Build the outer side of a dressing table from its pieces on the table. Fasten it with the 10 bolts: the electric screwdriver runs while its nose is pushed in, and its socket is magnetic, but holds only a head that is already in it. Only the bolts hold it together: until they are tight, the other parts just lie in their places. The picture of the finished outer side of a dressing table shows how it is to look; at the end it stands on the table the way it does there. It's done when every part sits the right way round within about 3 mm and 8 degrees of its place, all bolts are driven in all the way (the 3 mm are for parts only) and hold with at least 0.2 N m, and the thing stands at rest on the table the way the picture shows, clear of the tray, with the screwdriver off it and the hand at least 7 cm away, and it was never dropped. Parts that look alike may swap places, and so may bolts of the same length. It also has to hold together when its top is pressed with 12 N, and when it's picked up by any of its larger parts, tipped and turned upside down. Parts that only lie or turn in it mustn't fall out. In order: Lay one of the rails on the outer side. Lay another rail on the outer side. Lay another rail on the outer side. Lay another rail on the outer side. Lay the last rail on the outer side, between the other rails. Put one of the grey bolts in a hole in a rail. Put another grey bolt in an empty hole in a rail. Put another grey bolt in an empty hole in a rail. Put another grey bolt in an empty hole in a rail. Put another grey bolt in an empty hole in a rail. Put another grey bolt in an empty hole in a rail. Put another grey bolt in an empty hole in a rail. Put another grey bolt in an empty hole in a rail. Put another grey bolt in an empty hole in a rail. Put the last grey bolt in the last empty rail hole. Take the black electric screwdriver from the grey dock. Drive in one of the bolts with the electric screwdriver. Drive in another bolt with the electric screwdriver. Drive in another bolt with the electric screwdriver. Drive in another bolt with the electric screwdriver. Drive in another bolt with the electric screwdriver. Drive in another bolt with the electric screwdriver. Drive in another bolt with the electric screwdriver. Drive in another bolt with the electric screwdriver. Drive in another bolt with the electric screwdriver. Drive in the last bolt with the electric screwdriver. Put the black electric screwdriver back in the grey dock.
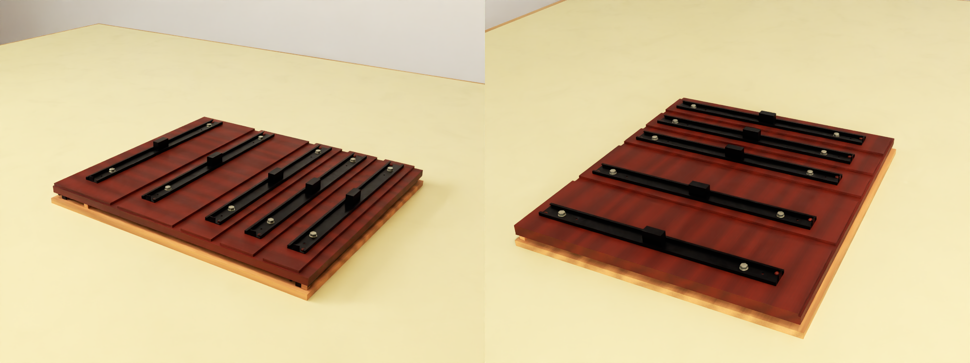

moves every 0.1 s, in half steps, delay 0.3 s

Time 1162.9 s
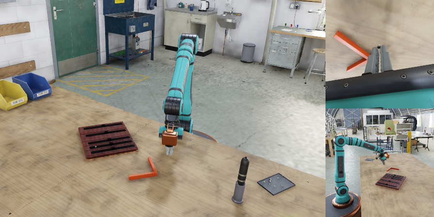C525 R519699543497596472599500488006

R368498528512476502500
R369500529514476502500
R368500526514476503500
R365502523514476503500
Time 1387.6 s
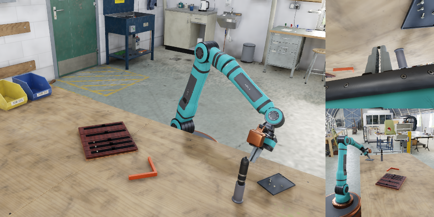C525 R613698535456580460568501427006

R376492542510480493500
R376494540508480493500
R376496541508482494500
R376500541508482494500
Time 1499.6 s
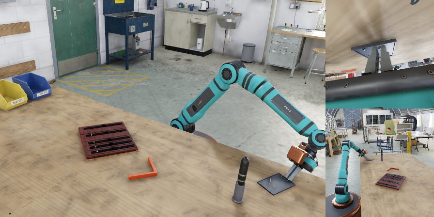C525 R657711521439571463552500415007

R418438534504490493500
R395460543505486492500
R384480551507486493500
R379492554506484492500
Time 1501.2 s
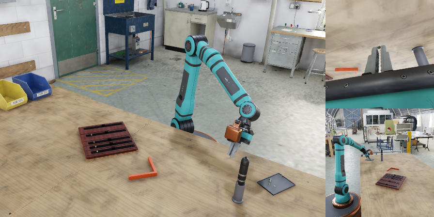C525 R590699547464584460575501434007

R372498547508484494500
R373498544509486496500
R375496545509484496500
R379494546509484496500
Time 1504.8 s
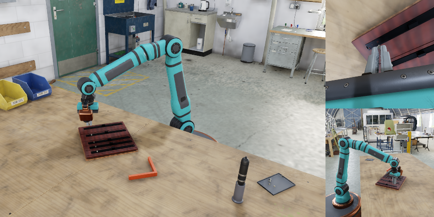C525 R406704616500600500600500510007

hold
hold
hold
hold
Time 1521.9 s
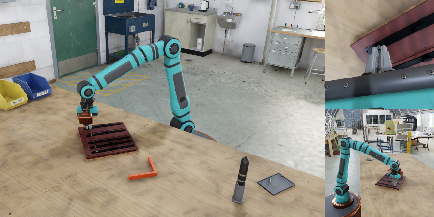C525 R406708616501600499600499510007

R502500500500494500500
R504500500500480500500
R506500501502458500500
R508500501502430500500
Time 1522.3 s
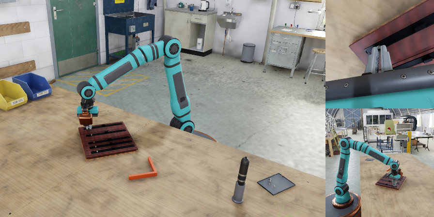C525 R406709616501600499600499510007

R510500502502412500500
R510500503500412500500
R507500503500420500500
R507500504500428500500
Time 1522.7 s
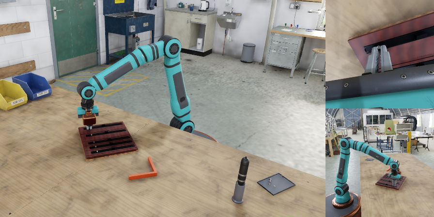C525 R407709616501600500593499536007

R506500505503430500500
R506498506503430500500
R504498505503430500500
R503500505500430500500
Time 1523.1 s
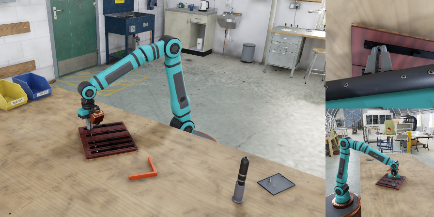C525 R407709617501600500570499571007

R503500505500426500500
R504500505502414499500
R503500505502410501500
R503498506502420502500
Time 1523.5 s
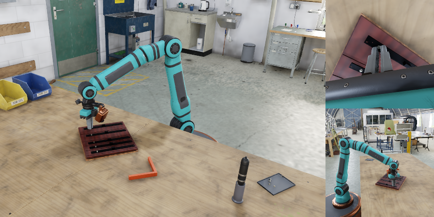C525 R408709618501600501530499595007

R504498504500448500500
R504500503500486500500
R504500499500522500500
R503500497500558500500
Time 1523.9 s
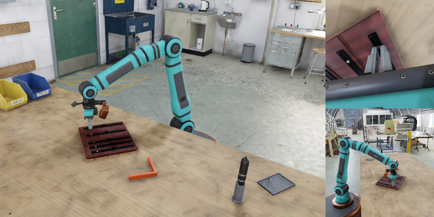C525 R408709619500600501482499598007

R503500496500584498500
R501502494498604498500
R500502494498616498500
R499502494498622498500
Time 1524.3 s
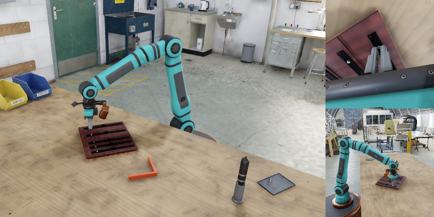C525 R408709618500600501495499600007

R498502494497624499500
R497502495497624499500
R495502497497624500500
R494502498498624499500
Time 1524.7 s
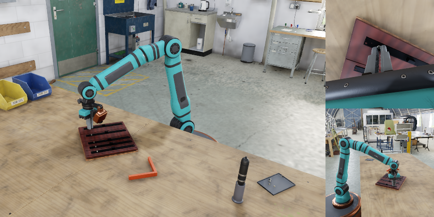C525 R408709617501600501550499587007

R494502499498624499500
R493502502498624499500
R491502503498624500500
R492502504498626500500
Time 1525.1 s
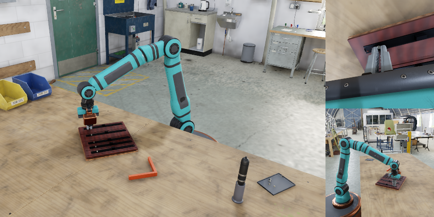C525 R407709616501600500597499524007

R495502505498624498500
R496502506497624499500
R497502507497624499500
R498502507499624499500
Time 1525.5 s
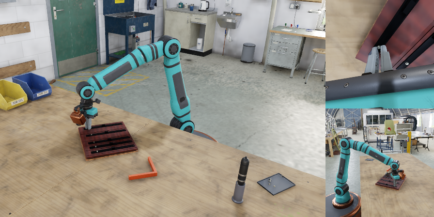C525 R405709616501600499589499454007

R500502510498622499500
R502502510498622499500
R503502511500622500500
R505502511500622500500
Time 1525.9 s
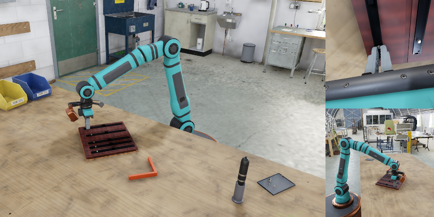C525 R404709618500600498536499407007

R507502510500622498500
R508502508498624499500
R508502507497624499500
R509502506499624498500
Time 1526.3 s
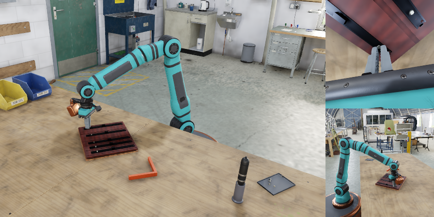C525 R404709619499600499475499403007

R510502504499622499500
R511502502498622499500
R513502501498622499500
R513502499499622498500
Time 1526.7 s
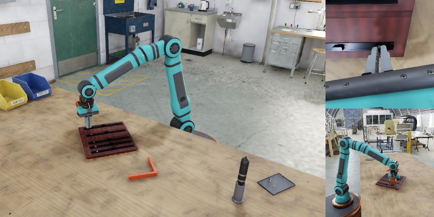C525 R405709620499600500412499452007

R512502499498620498500
R510502497500612498500
R507502496499598498500
R506502495499576498500
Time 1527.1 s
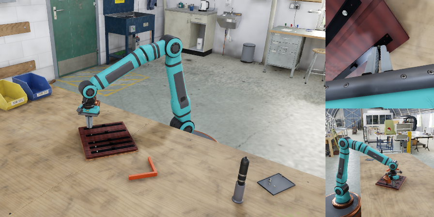C525 R407709620499600501402499521007

R505502497499552498500
R503502497500528500500
hold
hold
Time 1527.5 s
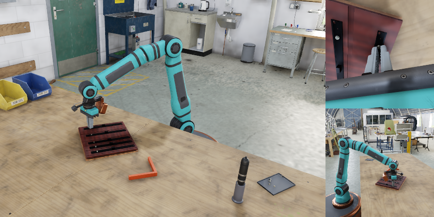C525 R408709620500600502425499566007

hold
hold
hold
hold
hold
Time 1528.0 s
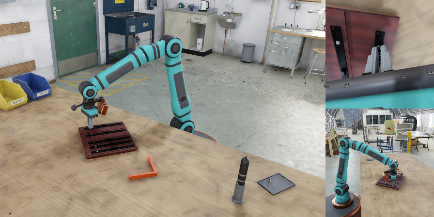C525 R408709620500600502433499575007

hold
hold
hold
hold
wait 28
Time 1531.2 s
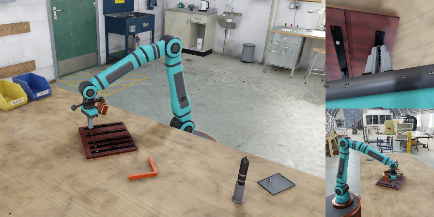C525 R408709620500600502433499575007

hold
hold
hold
hold
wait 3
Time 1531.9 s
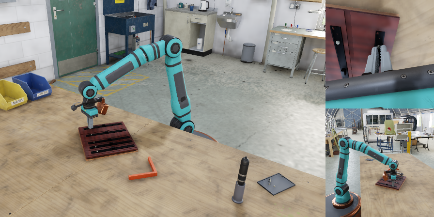C525 R408709620500600502433499575007

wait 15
R503500500
hold
hold
R501498501
hold
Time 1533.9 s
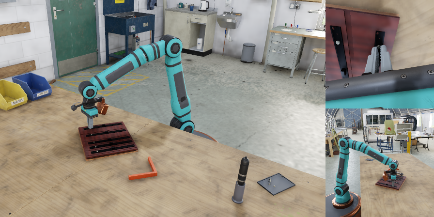C525 R408709620500600502433499575007

R501498501500500500503
hold
R503498500499500501507
hold
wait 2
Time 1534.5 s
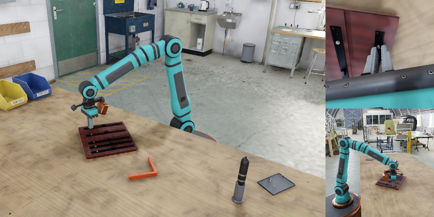C525 R408709620500600502434499575016

hold
hold
hold
hold
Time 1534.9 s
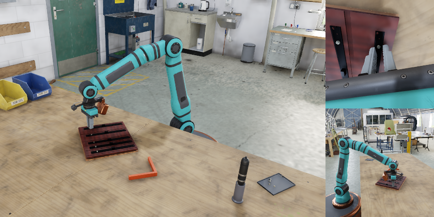C525 R408709620500600501434499575016

hold
hold
hold
hold
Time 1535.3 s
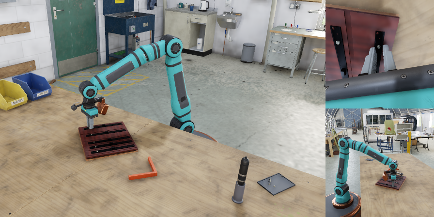C525 R408709620500600501434499575016

hold
hold
hold
hold
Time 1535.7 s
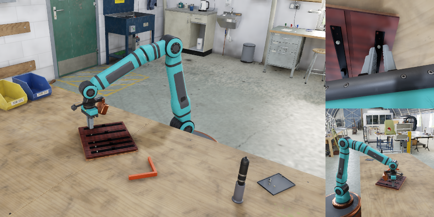C525 R408709620500600501434499575016

hold
hold
hold
hold
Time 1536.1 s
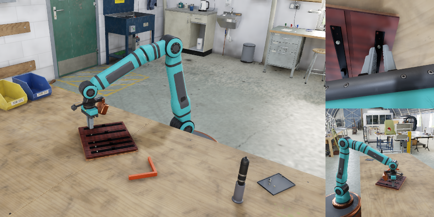C525 R408709620500600501434499575016

hold
hold
hold
hold
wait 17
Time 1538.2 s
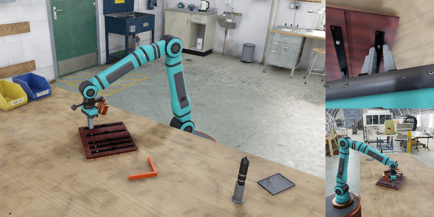C525 R408709620500600501434499575016

hold
hold
hold
hold
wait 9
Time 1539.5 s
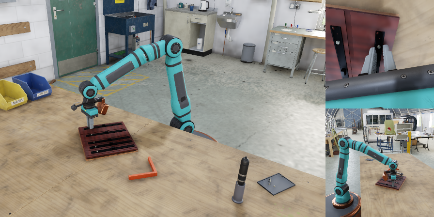C525 R408709620500600501434499575016

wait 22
R503494500500498500500
R507474498500496500500
R519456493501488499500
R549452482501466499500
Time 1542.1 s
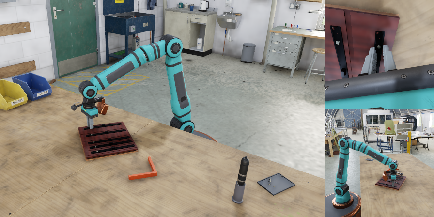C525 R408709620500600501434499575016

R580462470503444497500
R602476462504428496500
R613484458505420496500
R613492458505418497500
